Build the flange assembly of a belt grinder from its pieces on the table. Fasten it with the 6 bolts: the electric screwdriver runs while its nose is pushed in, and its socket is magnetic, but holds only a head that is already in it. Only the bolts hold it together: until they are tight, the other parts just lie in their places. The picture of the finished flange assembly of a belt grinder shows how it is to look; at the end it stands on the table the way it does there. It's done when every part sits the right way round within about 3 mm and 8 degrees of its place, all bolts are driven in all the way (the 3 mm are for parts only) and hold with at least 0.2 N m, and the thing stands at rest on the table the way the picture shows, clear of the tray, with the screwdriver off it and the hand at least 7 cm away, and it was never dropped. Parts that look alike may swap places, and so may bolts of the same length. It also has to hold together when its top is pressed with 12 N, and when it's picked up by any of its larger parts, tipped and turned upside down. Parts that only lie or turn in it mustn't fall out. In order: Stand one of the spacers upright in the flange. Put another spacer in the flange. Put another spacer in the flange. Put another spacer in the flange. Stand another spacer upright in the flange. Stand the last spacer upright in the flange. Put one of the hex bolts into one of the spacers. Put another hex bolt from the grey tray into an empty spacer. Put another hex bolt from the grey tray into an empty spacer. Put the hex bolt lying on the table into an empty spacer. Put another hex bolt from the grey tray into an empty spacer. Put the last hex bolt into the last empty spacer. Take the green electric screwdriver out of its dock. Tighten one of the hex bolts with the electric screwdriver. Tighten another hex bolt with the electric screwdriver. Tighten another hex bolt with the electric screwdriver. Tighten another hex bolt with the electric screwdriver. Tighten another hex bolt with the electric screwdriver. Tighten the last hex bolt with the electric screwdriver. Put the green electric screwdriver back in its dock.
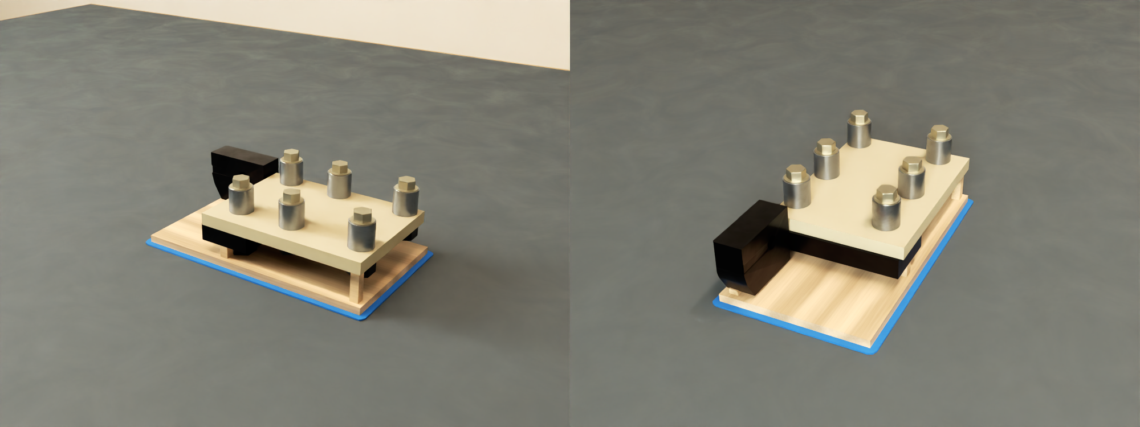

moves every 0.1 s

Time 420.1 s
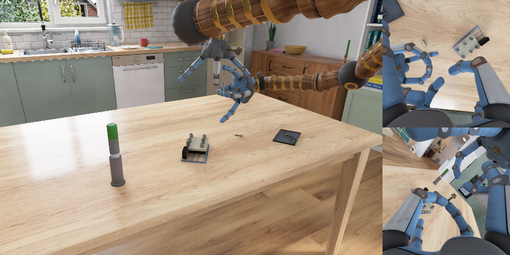C522 R533582537430501429429500570000t500491663i615500677m500509662r385500677e657556516 L527569531500600500492500400022t500521663i646500657m500479663r354500658e503506428

R485498486499500501500m501494495 L514499511
R492498490 L507499505
L503499500
hold
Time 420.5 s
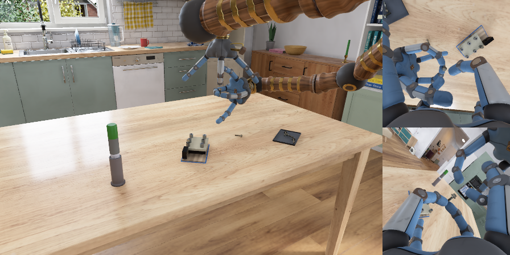C522 R530582534429500429429500571000t500491663i615500677m500509662r385500677e655557515 L529569533499600500492500400022t500521663i646500657m500479663r354500658e507505431

hold
Rm500494495
hold
hold
R500499498
hold
Rt500504497
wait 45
Rm499494496
